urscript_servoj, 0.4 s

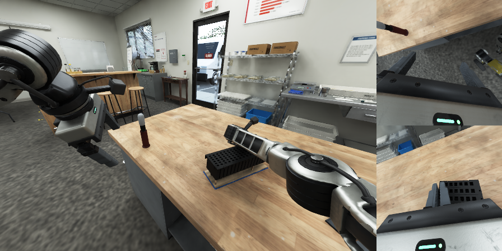R joints 82 -7 -107 22 -144 66 93, 735 -169 125, 67 -59 -46, -66 -75 0, 6. L joints 99 77 -61 134 -83 102 -2, 347 281 289, 42 0 -91, -78 -51 -36, 108. Torso joints 334. Base. Camera 129 22 477, 87 22 -45, 24 -97 0
servoj([1.4363, -0.1305, -1.8738, 0.3754, -2.5054, 1.1589, 1.6239]) # right
rq_move(241) # right
servoj([1.7204, 1.3352, -1.0580, 2.3428, -1.4506, 1.7817, -0.0281]) # left
rq_move(5) # left
set_torso([0.334])
set_base([0.000, 0.000, 0.0000])

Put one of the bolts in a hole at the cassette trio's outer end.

servoj([1.4272, -0.1496, -1.8732, 0.3366, -2.5038, 1.1460, 1.6138]) # right
rq_move(255) # right
set_base([0.000, 0.000, -0.0003])
